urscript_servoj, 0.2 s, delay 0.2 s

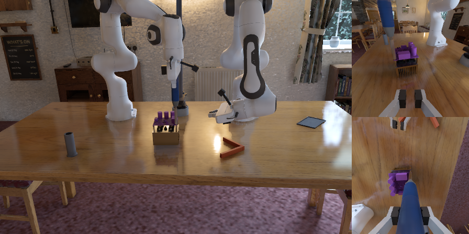R joints 17 1 28 124 0 55 -45, 439 25 293, 0 1 -100, 100 0 0, 32. L joints 10 16 -11 148 77 84 15, 405 186 141, -17 -96 -22, -98 17 0, 13. Camera 1678 177 585, -93 -12 -34, -11 99 -4
servoj([0.3048, 0.0160, 0.4879, 2.1598, 0.0008, 0.9582, -0.7821]) # right
rq_move(153) # right
servoj([0.1702, 0.2863, -0.1971, 2.5763, 1.3393, 1.4624, 0.2669]) # left
rq_move(214) # left

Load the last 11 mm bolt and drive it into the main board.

servoj([0.3048, 0.0147, 0.4878, 2.1590, 0.0019, 0.9596, -0.7829]) # right
rq_move(255) # right
